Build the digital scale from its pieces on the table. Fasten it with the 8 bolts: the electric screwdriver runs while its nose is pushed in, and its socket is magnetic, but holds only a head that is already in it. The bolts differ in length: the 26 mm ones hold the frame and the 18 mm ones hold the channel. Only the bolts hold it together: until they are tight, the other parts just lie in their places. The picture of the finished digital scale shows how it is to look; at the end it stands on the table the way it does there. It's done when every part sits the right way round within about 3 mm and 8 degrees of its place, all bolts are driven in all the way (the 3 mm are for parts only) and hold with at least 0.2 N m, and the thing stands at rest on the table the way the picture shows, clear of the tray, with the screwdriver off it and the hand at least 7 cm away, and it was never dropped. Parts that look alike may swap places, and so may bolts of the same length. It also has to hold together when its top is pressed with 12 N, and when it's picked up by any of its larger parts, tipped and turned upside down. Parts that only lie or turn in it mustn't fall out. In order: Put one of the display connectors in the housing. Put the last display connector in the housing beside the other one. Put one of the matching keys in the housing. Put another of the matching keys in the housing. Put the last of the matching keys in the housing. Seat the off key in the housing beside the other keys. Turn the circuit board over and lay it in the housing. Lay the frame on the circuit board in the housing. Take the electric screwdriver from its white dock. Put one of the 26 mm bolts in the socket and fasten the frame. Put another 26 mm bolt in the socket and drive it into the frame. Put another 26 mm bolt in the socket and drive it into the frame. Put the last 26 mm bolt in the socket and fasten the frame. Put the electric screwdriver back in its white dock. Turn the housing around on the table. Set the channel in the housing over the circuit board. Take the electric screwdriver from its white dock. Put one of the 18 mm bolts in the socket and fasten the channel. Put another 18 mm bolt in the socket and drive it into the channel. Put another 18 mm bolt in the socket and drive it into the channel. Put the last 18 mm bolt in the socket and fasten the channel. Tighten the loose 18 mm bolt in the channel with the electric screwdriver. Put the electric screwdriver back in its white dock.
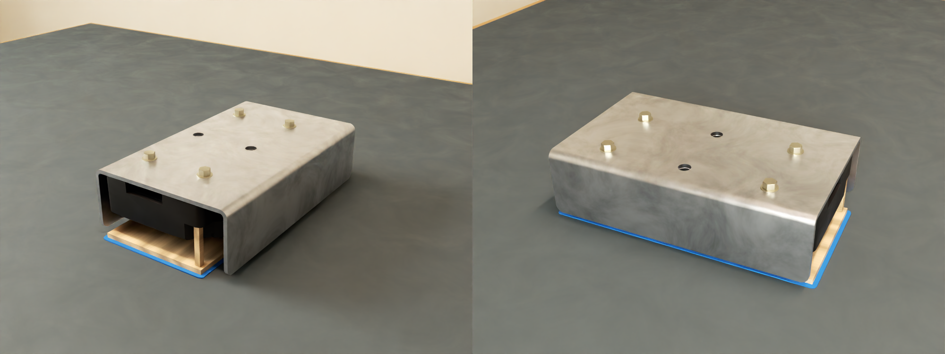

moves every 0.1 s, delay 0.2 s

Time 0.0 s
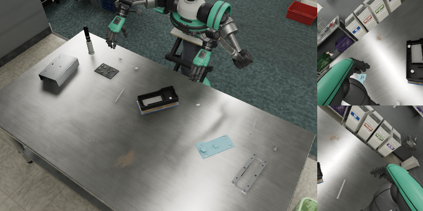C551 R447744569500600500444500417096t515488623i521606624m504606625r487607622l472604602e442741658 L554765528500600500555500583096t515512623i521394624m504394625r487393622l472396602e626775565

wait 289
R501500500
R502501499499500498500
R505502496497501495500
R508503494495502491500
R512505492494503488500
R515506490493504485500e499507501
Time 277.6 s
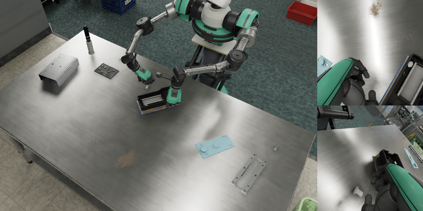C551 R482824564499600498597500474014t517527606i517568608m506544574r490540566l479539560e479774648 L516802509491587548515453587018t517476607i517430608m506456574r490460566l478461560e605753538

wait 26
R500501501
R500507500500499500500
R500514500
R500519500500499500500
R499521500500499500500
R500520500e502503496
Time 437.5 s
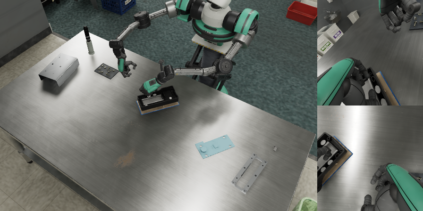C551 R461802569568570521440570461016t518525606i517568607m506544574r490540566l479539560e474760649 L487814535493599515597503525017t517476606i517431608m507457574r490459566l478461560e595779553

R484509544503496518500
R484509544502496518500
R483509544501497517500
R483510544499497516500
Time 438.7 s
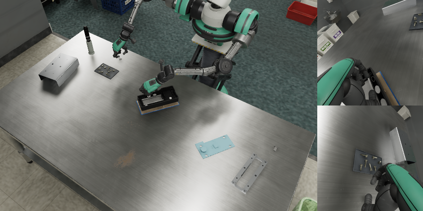C551 R436816625506599514414512451014t518527606i517568608m506543574r490540566l479539560e486740709 L487814535493599515597503525017t517476606i517430608m507457574r490459566l478461560e595779553

R492517520495500504500
R496516507
R499509501
hold
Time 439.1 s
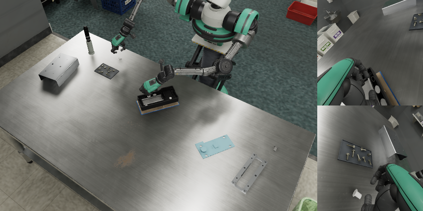C551 R431823637499600504413500450014t518526606i517568608m506544575r490540566l479539560e491736713 L487814535493599515597503525017t517476606i517430608m507457574r490459566l478461560e595779553

hold
hold
hold
hold
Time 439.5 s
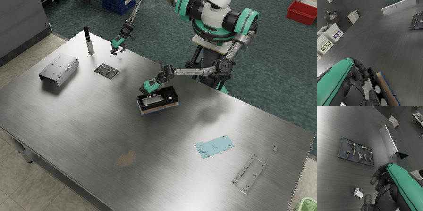C551 R431824638498600504413500451014t518526606i517568608m506544575r490540566l479539560e490736713 L487814535493599515597503525017t517476606i517430608m507457574r490459566l478461560e595779553

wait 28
R500502501
R500509502499499501500
R500517502
R500521503
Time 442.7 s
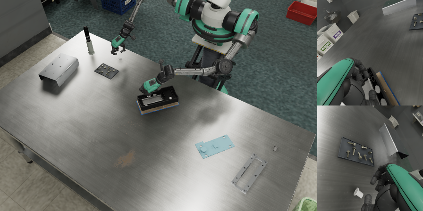C551 R430826638498600503413500450014t518526606i517568608m506544575r490540566l479539560e490736713 L487814535493599515597503525017t517476606i517430608m507457574r490459566l478461560e595779553

R500521502
R501519501
R501514501
hold
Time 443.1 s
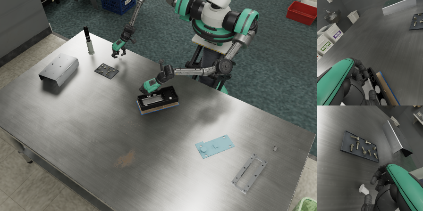C551 R430835639498600503414500450014t518526606i517568608m506544575r490540566l479539560e488739711 L487814535493599515597503525017t517476606i517430608m507457574r490459566l478461560e595779553

hold
hold
R500500500
hold
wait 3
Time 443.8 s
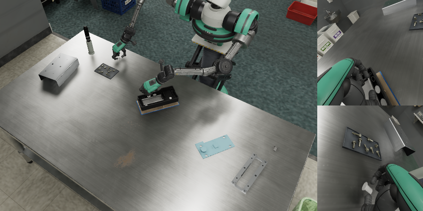C551 R430837639498600503414499450014t518526606i517568608m506544575r490540566l479539560e487740711 L487814535493599515597503525017t517476606i517430608m507457574r490459566l478461560e595779553

hold
R500501500
R500503500
R500503500
R500503499
R500503499
R500500500
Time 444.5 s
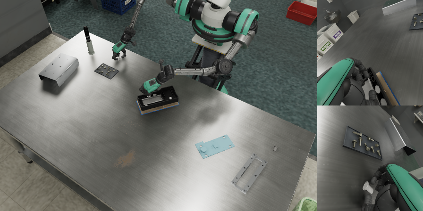C551 R430838639498600503414499450014t518526606i517567608m506544575r490540566l479539560e487740710 L487814535493599515597503525017t517476606i517430608m507457574r490459566l478461560e595779553

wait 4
Ri499501500
hold
hold
Rt500504500i500496500
R501499500t500505500
Ri501496500
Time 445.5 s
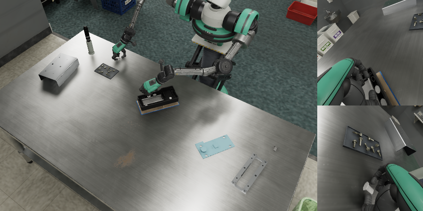C551 R430838639498600503414499450014t518526606i517567607m506544575r490540566l479539560e487740710 L487814535493599515597503525017t517476606i517430608m507457574r490459566l478461560e595779553

Rt500499500i500499500
Rt500501499i500498499m500500497r500500498l500500498
R500500500i500498499r500500497l501500497
Rt500502499i500497499m500500497r500500497
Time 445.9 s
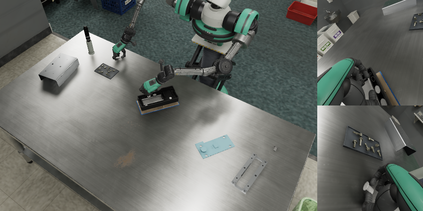C551 R431838639498600503414499450009t518530606i518563607m506544574r490540566l479539559e487740710 L487814535493599515597503525017t517476606i517430608m507457574r490459566l478461560e595779553

R500501500t500502500m500500497r500500497l501500497
Ri500498500m500500497r500500497
Rt500502500i500498500m500500497l500501498
Rm500500497r500501498
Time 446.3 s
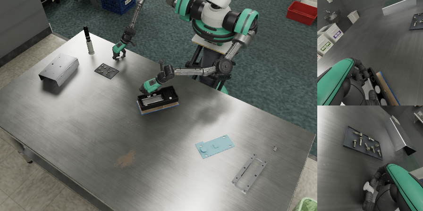C551 R430838638498600503414499450005t518532606i518560607m506544569r490540561l479539555e487740710 L487814535493599515597503525017t517476606i517430608m507457574r490459566l478461560e595779553

Rt500502500i500498500l500501499
R500501500
Ri500498500r500501499
Rt500503499i500498500
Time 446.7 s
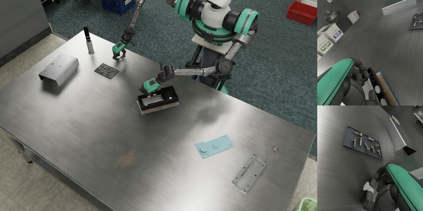C551 R430838638498600503413499450003t517533606i518559607m507544567r490541560l479540554e487740710 L487814535493599515597503525017t517476606i517430608m507457574r490459566l478461560e595779553

hold
hold
Ri500497499
hold
hold
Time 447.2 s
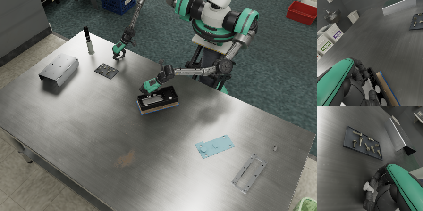C551 R430838638497600503413499450002t517534606i518559607m507544567r490542559l479541554e487740710 L487814535493599515597503525017t517476606i517430608m507457574r490459566l478461560e595779553

hold
hold
Rt501502499
Re496490493
hold
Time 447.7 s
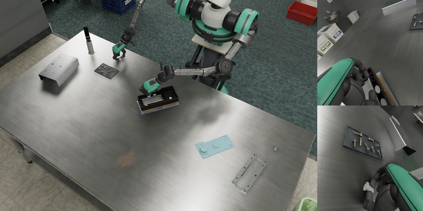C551 R430838638498600503413499450002t517534606i518559607m507544566r490542559l479541554e487740710 L487814535493599515597503525017t517476606i517430608m507457574r490459566l478461560e595779553

R501501500t500503499
hold
hold
hold
